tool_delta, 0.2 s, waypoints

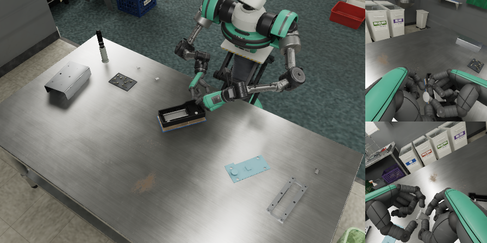R 98 1121 1053, 48 51 -71, -86 15 -48, 1, tips 18 36 106, 18 59 107, 6 44 66, -10 41 59, -21 40 53. L 97 1112 1050, -26 72 64, 88 -10 46, 18, tips 17 -24 107, 17 -70 108, 6 -44 74, -10 -40 66, -22 -39 60. Base. Camera 1349, 0 77 63, 100 1 0

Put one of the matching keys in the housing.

R500500500500500500499t500502499i501497499m500500501r500500500l501500501 L500500500500500500495t500497499i500503499m500500499r500500499l501499499 B500500500
